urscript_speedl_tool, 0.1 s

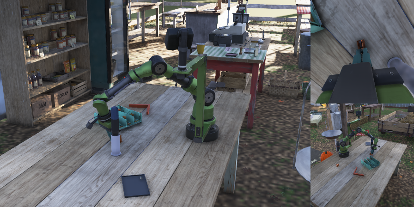R -196 747 1615, 25 95 20, 64 0 -77, 8. Camera 771, 0 33 94, 100 -1 0

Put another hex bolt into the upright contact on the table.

speedl(in_tool([0.000, 0.000, 0.000, 0.01, 0.00, -0.04]), a=5)
rq_move(189)
